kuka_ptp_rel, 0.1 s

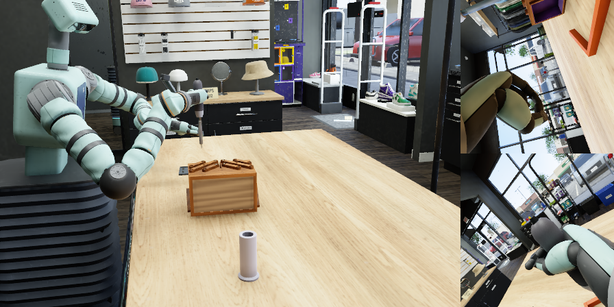R joints 40 44 -20 128 56 -44 118, 491 -44 345, 7 100 -3, 100 -7 1, 0, tips 11 46 98, 17 25 96, 5 35 64. L joints 54 55 -68 133 8 -91 53, 505 140 162, 81 40 -43, -53 81 -24, 0, tips 15 -35 90, 16 -43 91, 6 -36 57. Torso joints 210. Base. Camera 355 -1507 543, 16 95 -27, 99 -17 -3

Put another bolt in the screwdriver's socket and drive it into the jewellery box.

R: PTP_REL {A1 -1.85, A2 2.73, A3 1.28, A4 -0.10, A5 1.65, A6 2.22, A7 -1.13}
L: PTP_REL {A1 -1.19, A2 1.13, A3 1.41, A4 -0.02, A5 0.46, A6 1.69, A7 2.68}
L: SET_thumb({thumb_x 0.2, thumb_y 1.0, thumb_z 0.6})
L: SET_middle({middle_x 0.8, middle_y 1.5, middle_z 1.2})
